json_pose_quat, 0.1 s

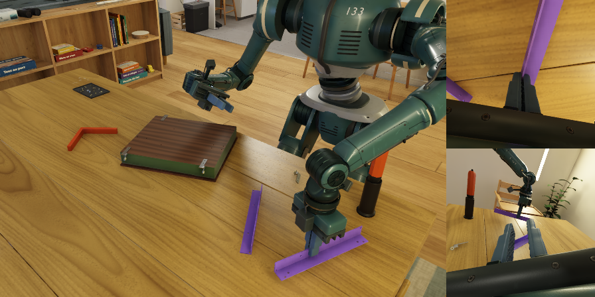R 392 -155 208, 34 94 0, 81 -30 50, 20. L 569 237 57, 0 0 -100, 38 92 0, 2. Base. Camera 1129 460 661, -65 -55 -52, -65 76 0
{"right": {"position": [0.392, -0.155, 0.208], "rotation": [0.241, -0.455, -0.541, -0.665], "gripper": 0.020}, "left": {"position": [0.569, 0.237, 0.057], "rotation": [0.002, 0.195, 0.981, -0.002], "gripper": 0.002}, "base": [0.000, 0.000, 0.000]}

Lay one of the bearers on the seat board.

{"left": {"position": [0.569, 0.237, 0.058], "rotation": [0.002, 0.195, 0.981, -0.001], "gripper": 0.000}, "base": [-0.001, -0.003, 0.000]}
